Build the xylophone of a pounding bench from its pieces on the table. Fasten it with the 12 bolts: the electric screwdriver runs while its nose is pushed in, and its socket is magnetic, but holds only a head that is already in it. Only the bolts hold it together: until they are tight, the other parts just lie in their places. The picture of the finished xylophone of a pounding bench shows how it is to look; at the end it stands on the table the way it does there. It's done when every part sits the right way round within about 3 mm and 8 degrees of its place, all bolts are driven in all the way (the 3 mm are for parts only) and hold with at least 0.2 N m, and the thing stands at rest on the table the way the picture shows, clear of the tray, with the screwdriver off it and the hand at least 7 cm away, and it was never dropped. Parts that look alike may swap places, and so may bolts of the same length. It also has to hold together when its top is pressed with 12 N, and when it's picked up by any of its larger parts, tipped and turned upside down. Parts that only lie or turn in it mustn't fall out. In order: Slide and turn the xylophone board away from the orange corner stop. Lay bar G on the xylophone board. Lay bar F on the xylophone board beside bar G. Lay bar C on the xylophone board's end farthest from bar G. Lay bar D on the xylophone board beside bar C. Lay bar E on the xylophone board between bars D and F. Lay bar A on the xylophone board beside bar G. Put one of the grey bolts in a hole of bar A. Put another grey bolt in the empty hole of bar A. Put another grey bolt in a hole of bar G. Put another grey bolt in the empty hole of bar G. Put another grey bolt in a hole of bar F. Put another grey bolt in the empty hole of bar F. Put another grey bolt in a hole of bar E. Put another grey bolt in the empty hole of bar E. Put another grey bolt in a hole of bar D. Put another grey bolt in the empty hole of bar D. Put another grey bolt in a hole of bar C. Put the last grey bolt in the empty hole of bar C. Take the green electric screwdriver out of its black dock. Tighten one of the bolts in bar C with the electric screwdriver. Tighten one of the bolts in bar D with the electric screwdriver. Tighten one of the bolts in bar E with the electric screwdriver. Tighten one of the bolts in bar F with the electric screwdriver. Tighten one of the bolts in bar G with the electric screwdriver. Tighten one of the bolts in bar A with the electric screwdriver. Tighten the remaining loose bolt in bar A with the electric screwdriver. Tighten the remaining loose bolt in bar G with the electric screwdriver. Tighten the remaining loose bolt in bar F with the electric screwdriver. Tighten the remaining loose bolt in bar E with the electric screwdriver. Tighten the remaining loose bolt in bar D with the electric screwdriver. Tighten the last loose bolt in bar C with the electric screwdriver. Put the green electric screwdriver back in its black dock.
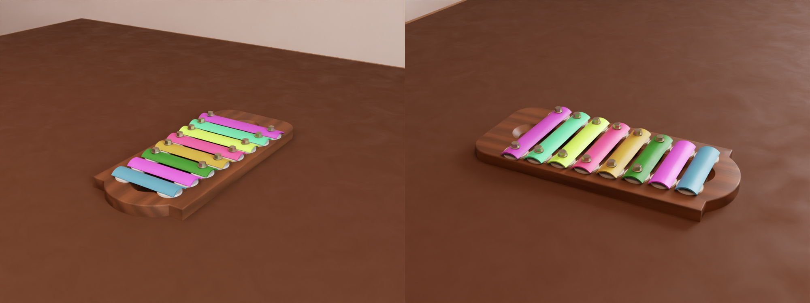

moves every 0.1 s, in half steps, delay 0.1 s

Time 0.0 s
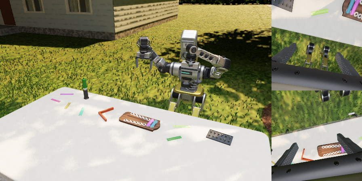C526 R514636629500600500589500455110e513602698 L590639568500600500411500546110e652616583

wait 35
R500494500 L500494500
R500480500e500480500 L500480500e500480500
R500466500e498462501 L500466500e502464499
R500454500e498450501 L500454500e501452497
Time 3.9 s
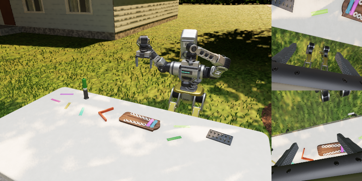C526 R514631629500600500589500455110e513598698 L590634568500600500411500546110e652612583

R500446500e498446501 L500448500e502446499
R500440500e498438501 L500440500e502438499
R500440500e496434501 L500438500e502436495
R500444500e493434503 L500444500e503438490
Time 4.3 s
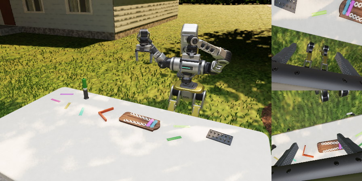C526 R514618629500600500589500455110e515586697 L590621568500600500411500546110e651600585

R500452500e488438503 L498452501e506446487
R500464500e484448504 L498462501e505454485
R500478500e484462504 L499478498e505468485
L499492498
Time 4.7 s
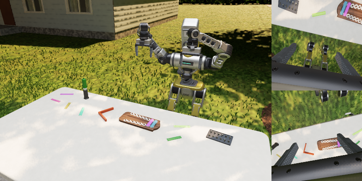C526 R514610629500600500589500455110e514577698 L590613568500600500411500546110e652591584

hold
hold
hold
hold
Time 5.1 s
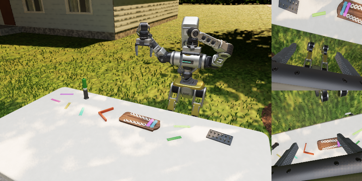C526 R514610629500600500589500455110e513577698 L590613568500600500411500546110e652591584

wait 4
E496500
E478501
E448503
E414504
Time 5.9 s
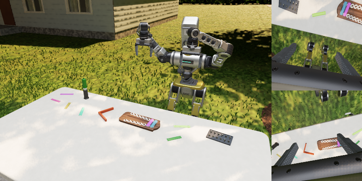C526 R514610629500600500589500455110e513577698 L590613568500600500411500546110e652591584

E386506
E369506
E367507
E380506
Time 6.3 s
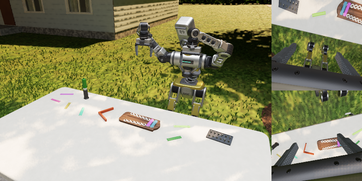C526 R514610629500600500589500455110e513577698 L590613568500600500411500546110e652591584

E406505
E442503
hold
hold
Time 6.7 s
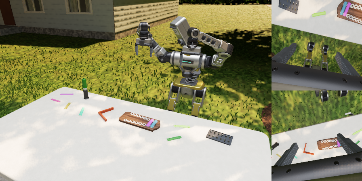C526 R514610629500600500589500455110e513577698 L590613568500600500411500546110e652591584

hold
hold
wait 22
E506501
E527507
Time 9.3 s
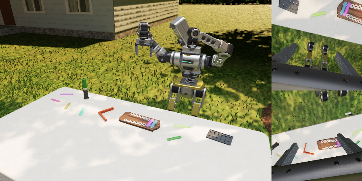C526 R514610629500600500589500455110e513577698 L590613568500600500411500546110e652591584

E560515
E593523
E617528
E627531
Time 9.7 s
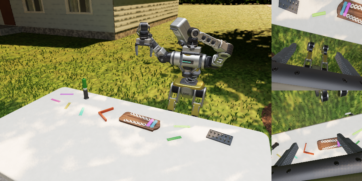C526 R514610629500600500589500455110e513577698 L590613568500600500411500546110e652591584

E622530
E600524
E566516
hold
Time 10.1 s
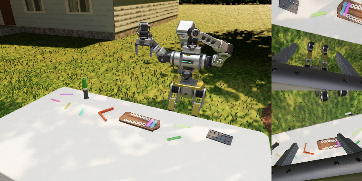C526 R514610629500600500589500455110e513577698 L590613568500600500411500546110e652591584

hold
hold
hold
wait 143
B500500496
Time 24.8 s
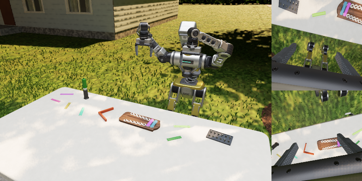C526 R514610629500600500589500455110e513577698 L590613568500600500411500546110e652591584

R496500506500502500500 L492500502500502500500 B499500489
R491500518500504500500 L482500505500504500500 B497500480
R487500527500506500500 L473500510500506500500 B496500470
R487500530500508500500 L470500512500508500500 B495500461
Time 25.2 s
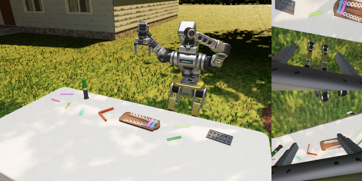C526 R510610639500600500585500447110e514578708 L580613572500600500415500553110e643590584

R489500529500508500500 L469500511500508500500 B494500453
R490500530500508500500 L472500513500508500500 B492500446
R493500529500508500500 L476500514500508500500 B492501440
R496500525500506500500 L478500514498506501500 B491501434
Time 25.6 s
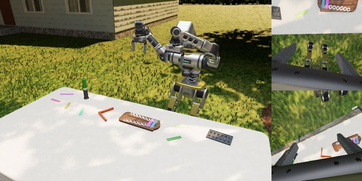C526 R505610666500600500571500430110e522580733 L559613586501600500430500571110e623590587

R497498521500504500500 L481500511498504501500 B491501429
R498500521500504500500 L484500512500504500500 B490500425
R499500518500504500500 L487500513500506500500 B490501423
R501500514500504500500 L491500511 B490501421
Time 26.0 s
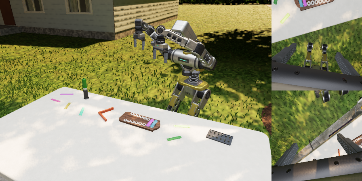C526 R508610701501600500550499414110e539582760 L538613609501600500451500587110e601590595

R502498507 L495500506 B490501420
R501500506 L497500505 B489500420
R501500503 L499500502 B489500422
R499498497 L502498496 B490501425
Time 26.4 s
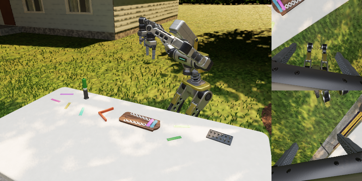C526 R519610732500600499527499404110e564582782 L525613636500600500474500597110e582590607

R498498490 L504500491 B491501429
R497500486502498501500 L505500487500498500500 B492501434
R494500486500496500500 L507500485500496500500 B492500439
R490500483500496500500 L506500483500496500500 B493500446
